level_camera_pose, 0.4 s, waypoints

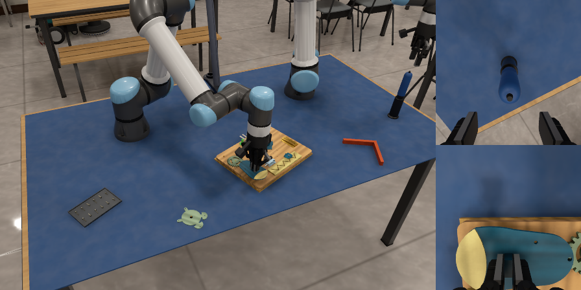R 136 854 948, -1 100 -1, -67 0 74, 7. L 807 638 1362, 0 100 0, 12 0 99, 58. Camera 925, 0 63 78, 100 -1 0
R534713487499600499433500574007 L702660590500600500512500599058

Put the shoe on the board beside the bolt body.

R536717487500600499433500574000 L702659591500600500512500599058
